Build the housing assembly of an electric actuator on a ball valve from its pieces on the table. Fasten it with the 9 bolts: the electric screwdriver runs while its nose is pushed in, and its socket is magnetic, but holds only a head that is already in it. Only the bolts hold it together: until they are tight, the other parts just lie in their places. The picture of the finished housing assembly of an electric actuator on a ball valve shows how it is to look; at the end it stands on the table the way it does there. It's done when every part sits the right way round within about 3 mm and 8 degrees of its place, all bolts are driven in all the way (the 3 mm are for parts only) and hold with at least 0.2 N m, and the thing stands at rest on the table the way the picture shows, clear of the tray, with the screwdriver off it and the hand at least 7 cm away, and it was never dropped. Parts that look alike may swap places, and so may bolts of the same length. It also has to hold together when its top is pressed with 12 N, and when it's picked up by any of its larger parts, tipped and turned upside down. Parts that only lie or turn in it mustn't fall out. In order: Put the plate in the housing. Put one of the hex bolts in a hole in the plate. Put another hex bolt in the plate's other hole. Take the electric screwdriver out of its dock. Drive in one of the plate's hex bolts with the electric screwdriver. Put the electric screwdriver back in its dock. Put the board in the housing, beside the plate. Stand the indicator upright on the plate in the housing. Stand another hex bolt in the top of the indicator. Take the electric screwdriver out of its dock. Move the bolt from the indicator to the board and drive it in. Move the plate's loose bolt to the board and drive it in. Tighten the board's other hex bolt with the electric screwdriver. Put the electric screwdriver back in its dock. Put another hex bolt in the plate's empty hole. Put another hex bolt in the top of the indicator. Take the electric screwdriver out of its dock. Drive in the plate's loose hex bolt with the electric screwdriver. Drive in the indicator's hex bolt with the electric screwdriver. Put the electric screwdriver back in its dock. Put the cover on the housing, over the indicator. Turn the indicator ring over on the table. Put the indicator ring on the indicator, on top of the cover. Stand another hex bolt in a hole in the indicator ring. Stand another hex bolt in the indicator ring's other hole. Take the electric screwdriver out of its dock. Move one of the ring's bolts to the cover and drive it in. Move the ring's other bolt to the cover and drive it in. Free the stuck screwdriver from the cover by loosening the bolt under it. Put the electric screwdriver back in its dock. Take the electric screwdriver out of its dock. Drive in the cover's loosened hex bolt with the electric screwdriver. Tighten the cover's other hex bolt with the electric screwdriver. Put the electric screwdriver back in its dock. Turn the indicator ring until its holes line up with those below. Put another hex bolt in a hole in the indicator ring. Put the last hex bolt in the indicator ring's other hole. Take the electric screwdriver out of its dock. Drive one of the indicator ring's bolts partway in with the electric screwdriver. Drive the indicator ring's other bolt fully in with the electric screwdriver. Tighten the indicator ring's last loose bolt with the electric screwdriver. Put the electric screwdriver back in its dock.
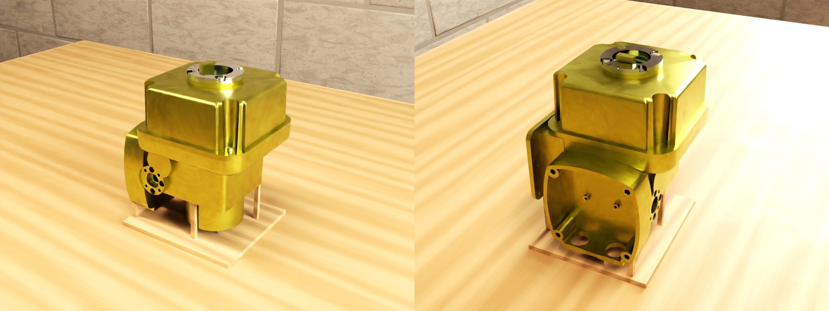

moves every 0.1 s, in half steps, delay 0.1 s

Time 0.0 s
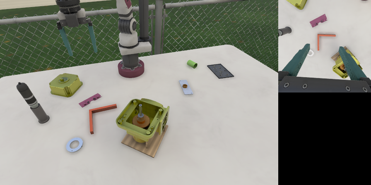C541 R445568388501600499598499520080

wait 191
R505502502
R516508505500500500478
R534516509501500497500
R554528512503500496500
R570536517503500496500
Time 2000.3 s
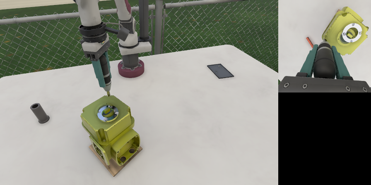C541 R470577355501600500470500405036

hold
R498498496
hold
hold
hold
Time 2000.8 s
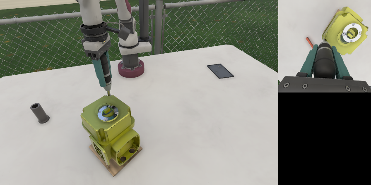C541 R470577355500600499470499405036

hold
hold
hold
hold
hold
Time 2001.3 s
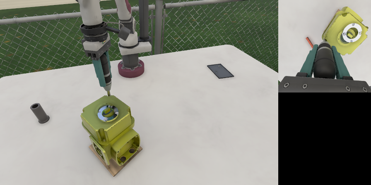C541 R470577355500600499470499405036

hold
hold
hold
R498502496
R500506496
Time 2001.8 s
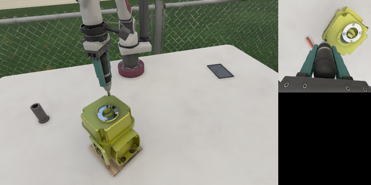C541 R470577355500600499470499405036

R500510496
R500512496
hold
hold
R500502496
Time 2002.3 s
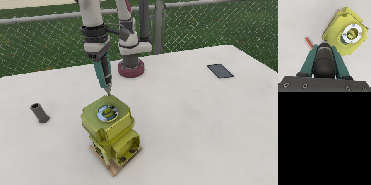C541 R470578355501600498471498404036

R498498496
R498498496
R498498496
hold
hold
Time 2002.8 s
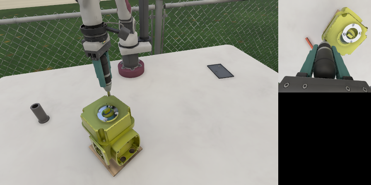C541 R470578355501600498470499405036

R498500496
hold
hold
hold
hold
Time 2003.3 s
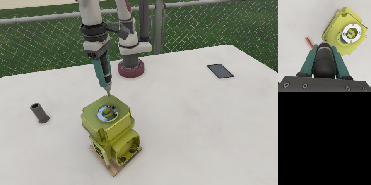C541 R470578355501600498470499405036

hold
hold
hold
hold
hold
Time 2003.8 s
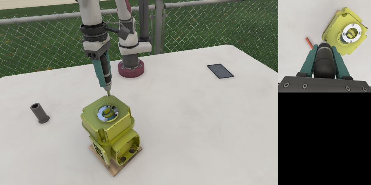C541 R470578355501600498470499405036

hold
hold
hold
hold
hold
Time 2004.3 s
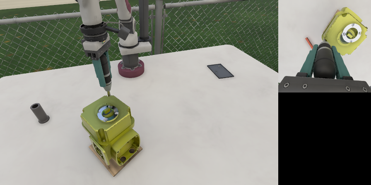C541 R470578355501600498470499405036

hold
hold
hold
hold
hold
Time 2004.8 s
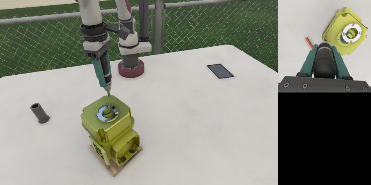C541 R470578355501600498470499405036

hold
hold
hold
hold
hold
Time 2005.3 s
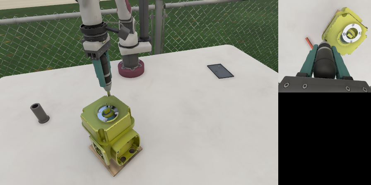C541 R470578355501600498470499405036

hold
hold
hold
hold
hold
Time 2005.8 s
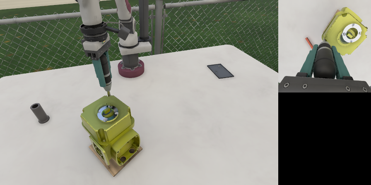C541 R470577355501600498470499405036

hold
hold
hold
hold
hold
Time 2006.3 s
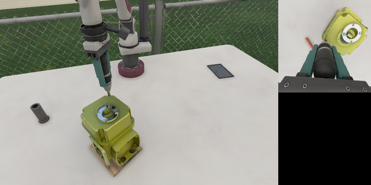C541 R470578355501600498470499405036

hold
hold
hold
hold
hold
